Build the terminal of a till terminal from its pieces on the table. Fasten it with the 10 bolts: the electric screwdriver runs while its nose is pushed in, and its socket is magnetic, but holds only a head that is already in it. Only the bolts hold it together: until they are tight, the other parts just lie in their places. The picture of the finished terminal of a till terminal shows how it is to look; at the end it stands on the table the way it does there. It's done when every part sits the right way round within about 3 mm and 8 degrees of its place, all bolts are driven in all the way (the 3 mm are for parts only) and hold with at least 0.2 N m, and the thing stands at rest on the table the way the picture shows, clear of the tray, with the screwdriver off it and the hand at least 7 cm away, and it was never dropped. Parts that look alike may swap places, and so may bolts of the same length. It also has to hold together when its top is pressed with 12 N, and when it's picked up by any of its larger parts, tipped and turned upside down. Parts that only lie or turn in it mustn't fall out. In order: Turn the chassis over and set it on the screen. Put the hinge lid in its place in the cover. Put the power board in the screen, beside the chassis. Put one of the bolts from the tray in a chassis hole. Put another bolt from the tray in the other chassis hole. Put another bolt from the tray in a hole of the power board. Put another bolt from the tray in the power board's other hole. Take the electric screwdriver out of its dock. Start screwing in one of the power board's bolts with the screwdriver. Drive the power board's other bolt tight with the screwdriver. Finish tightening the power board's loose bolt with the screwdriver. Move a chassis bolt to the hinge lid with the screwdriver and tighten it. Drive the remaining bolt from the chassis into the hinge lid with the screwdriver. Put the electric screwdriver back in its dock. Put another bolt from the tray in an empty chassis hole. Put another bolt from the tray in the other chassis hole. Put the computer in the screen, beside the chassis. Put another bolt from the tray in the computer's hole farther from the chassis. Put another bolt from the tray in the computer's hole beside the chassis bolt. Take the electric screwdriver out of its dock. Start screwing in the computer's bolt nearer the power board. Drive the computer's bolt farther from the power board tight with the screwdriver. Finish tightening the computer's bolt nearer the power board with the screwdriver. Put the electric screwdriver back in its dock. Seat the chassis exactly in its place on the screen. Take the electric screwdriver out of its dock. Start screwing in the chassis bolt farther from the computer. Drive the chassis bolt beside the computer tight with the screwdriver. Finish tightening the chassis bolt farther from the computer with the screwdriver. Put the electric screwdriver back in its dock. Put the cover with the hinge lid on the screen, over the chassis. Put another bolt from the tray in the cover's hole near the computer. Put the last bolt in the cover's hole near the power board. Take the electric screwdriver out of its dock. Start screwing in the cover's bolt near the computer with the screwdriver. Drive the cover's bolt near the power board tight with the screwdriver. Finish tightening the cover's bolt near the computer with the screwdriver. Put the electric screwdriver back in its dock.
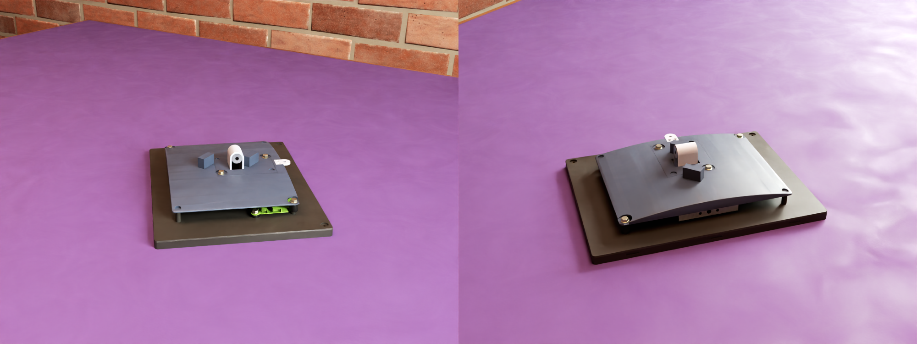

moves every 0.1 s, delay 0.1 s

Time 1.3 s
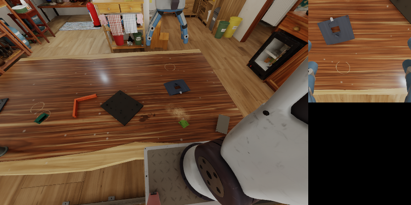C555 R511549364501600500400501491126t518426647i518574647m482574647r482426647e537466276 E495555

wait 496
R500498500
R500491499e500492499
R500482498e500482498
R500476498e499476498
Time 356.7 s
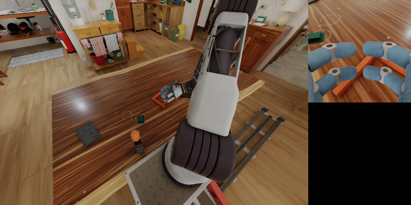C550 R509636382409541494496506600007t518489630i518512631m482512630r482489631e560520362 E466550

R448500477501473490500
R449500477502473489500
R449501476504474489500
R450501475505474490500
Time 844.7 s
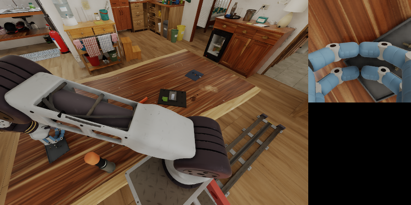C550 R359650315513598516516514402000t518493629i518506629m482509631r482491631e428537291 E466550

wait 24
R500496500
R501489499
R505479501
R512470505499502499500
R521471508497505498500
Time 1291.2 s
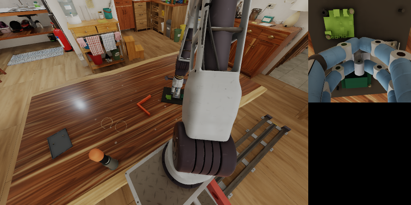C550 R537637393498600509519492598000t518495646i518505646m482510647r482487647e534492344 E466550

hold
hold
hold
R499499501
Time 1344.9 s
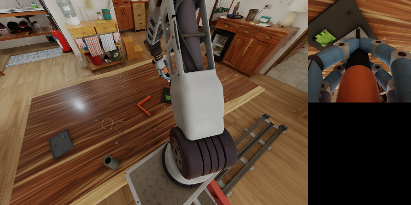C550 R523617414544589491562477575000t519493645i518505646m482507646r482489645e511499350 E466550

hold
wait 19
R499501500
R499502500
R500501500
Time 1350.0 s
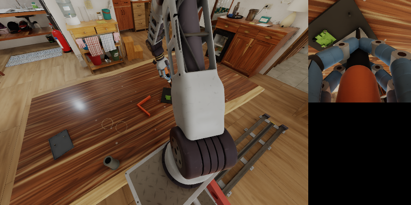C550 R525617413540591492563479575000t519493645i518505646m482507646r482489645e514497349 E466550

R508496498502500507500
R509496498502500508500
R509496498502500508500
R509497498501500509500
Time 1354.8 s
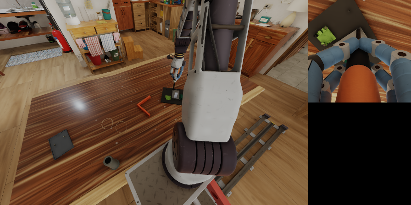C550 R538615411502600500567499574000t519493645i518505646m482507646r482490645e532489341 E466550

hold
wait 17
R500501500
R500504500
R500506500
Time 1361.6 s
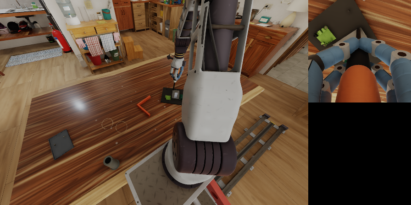C550 R538615411502600500567499574000t519493645i518505646m482507646r482490645e532489341 E466550

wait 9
R499500500
hold
hold
R500500500
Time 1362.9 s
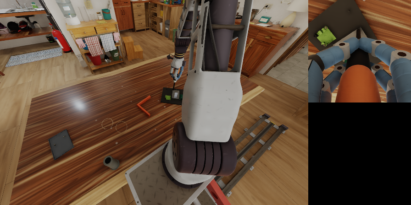C550 R538615411502600500567499574000t519493645i518505646m482507646r482490645e532489341 E466550

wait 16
R499500500
hold
hold
hold
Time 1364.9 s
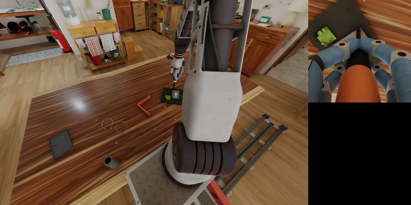C550 R538615411502600500567499574000t519493645i518505646m482507646r482490645e532489341 E466550

hold
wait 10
R499501499
hold
hold
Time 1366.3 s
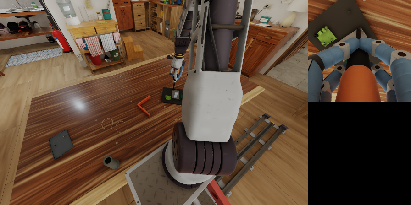C550 R538615410502600500567498574000t519493645i518505646m482507646r482490645e532489341 E466550

Rr500515493
hold
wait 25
R500503500
R500505500
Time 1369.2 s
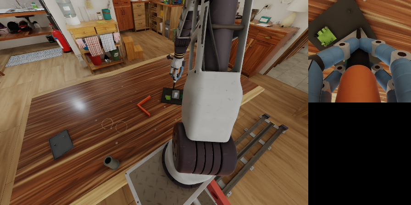C550 R538615410503600500567498574000t519493645i518505646m482507646r482490645e532489341 E466550

R500506500
hold
Rt499509496
hold
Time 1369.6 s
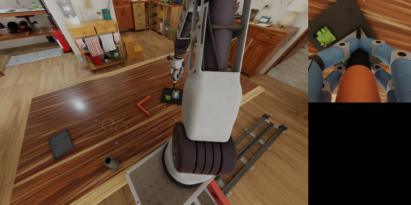C550 R538615410503600500567498574000t519493645i518505646m482507646r482490645e532489341 E466550

hold
hold
hold
hold
hold
hold
hold
hold
hold
hold
hold
hold
hold
hold
hold
hold
hold
R500504499
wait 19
R500500499
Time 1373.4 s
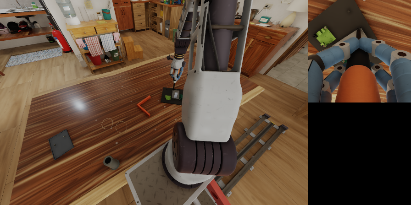C550 R538616410503600500567498574000t519493645i518505646m482507646r482490645e532489341 E466550

R500497499
R500496500e501495501
R499498500m500483492
hold
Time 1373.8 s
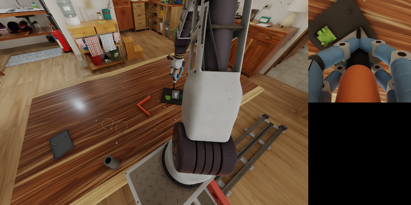C550 R537616411502600500567498574000t519493645i518505646m482506646r482490645e532490342 E466550

Rr500516493
Rt499510496
hold
hold
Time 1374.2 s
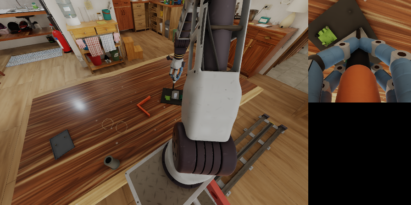C550 R537616411502600500567499574000t519493645i518505646m482506646r482490645e532490342 E466550

Rt499510495i500483491
Rm500483491
R500498500
R501495500
R501492500e501493499
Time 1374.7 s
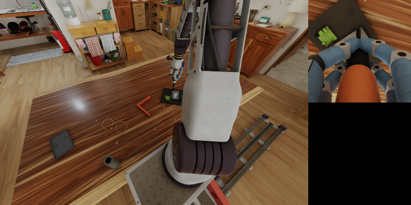C550 R537616411502600500567499574000t519494645i518506646m482506646r482490646e532489341 E466550

R500493500
hold
hold
R500498500
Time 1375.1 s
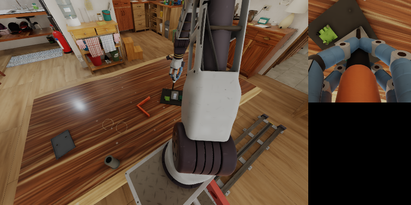C550 R537616411502600500567499574000t519494645i518506646m482506646r482490646e532490342 E466550

hold
hold
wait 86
R500497500
R500492500
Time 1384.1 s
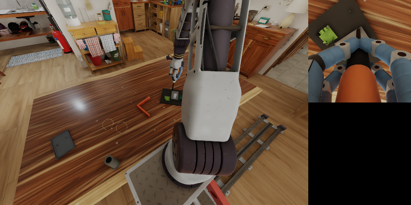C550 R537616412502600500567499574000t519494645i518506646m482506646r482490646e532490342 E466550

R501489500
R501490500500501500500
R502493500500505501500
R504494499500510503500
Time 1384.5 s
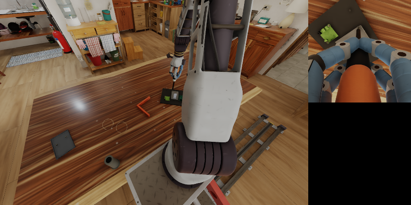C550 R537613412502600500568499573000t519494645i518506646m482506646r482490646e532489340 E466550

R508494498500517506500
R510494498500525508500
R512494496500533510500
R513495494499537512500
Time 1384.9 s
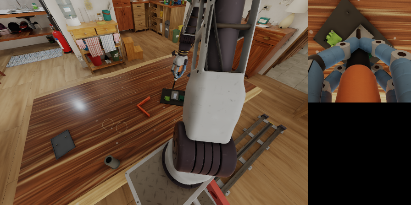C550 R541610411491600501589508545000t519494645i518506646m482506646r482490646e537487338 E466550

R514496492499539512500
R513498489498539512500
R511500487498538512500
R510503486498536511500
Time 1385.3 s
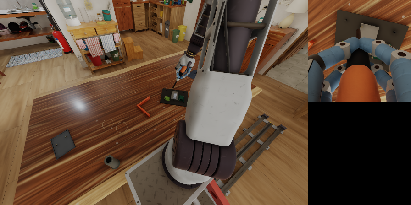C550 R545610407476597509596525490000t519494645i518506646m482506646r482490646e543485334 E466550

R508505487498531509500
R505505490498523507500
R503505494499515504500
R502506496500508502500
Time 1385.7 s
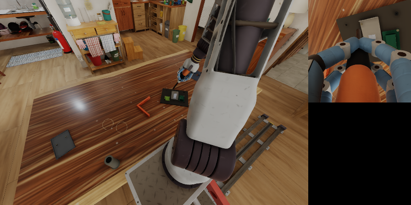C550 R548612403471594516584534457000t519494645i518506646m482506646r482490645e546484331 E466550

R501507498
R500510499
R499509500
R499505500
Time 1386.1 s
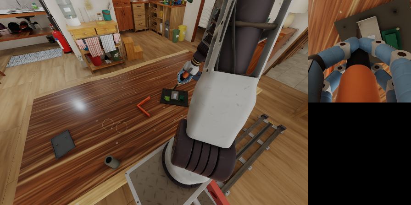C550 R548616402470594517582534455000t519494645i518506646m482506646r482490645e547485332 E466550

hold
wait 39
R501499501499500501500
R503499504498499502500
R505499508496498503500
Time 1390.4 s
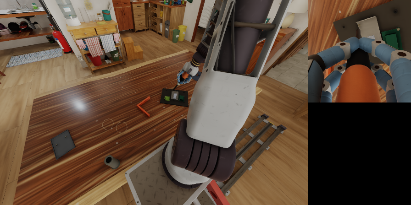C550 R548616402469594516582535455000t519494645i518506646m482506646r482490645e548486334 E466550

R506498512495498504500
R506499512495498504500
R506499510496498504500
R504499506
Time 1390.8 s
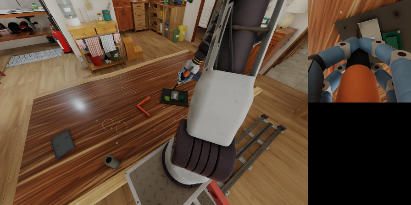C550 R550616407464593509582536455000t519494645i518506646m482506646r482490645e551491339 E466550

hold
hold
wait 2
R500500501
R500502501
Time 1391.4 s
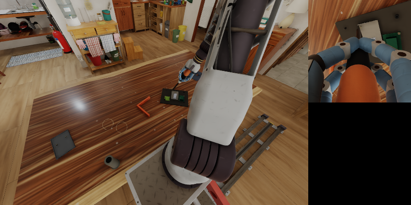C550 R551616408463592508582537455000t519494645i518506646m482506646r482490645e551492340 E466550

R500504501
R500506500
R500506500e499508501
R500505500
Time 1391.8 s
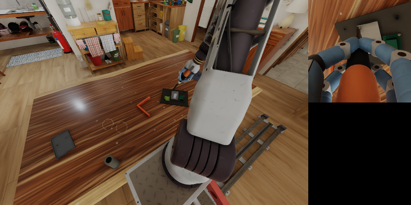C550 R550618408463592508582537455000t519494645i518506646m482506646r482490645e551493341 E466550

R500503499
hold
hold
hold
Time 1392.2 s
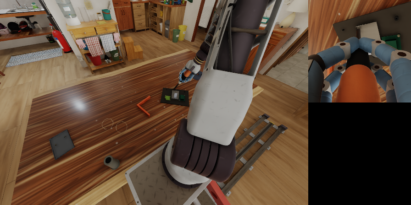C550 R551617407463592508582537455000t519494645i518506646m482506646r482490645e552492340 E466550

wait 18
R500500500
R500501500
R500501500
R501500500
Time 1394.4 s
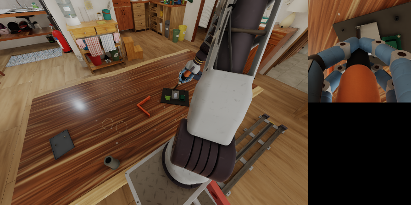C550 R551618407463592508582537455000t519494645i518506646m482506646r482490645e552492340 E466550

hold
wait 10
R499499500
R499498500
R499497500
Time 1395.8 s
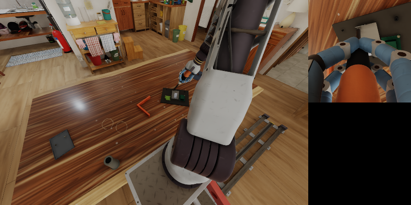C550 R551618407463592508582537455000t519494645i518506646m482506646r482490645e552492340 E466550

hold
hold
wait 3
R501501500
hold
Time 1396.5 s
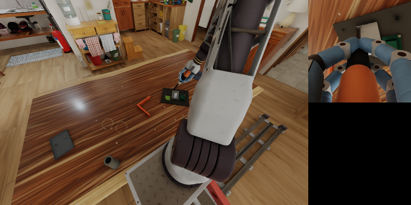C550 R551617407463592508582537455000t519494645i518506646m482506646r482490645e552492340 E466550

hold
R500499500
hold
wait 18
R500501500
